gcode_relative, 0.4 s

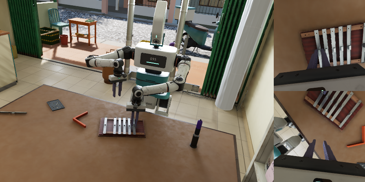R 350 -215 907, 0 0 -100, 71 -71 0, 34. L 521 -20 802, 1 0 -100, 31 -95 0, 15. Base. Camera 1720 228 1703, -87 -18 -46, -25 96 9

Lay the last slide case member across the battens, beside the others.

T2 G91 G1 X-13.2 Y18.9 Z39.1 A0.1 B0.2 C0.0 S34.9
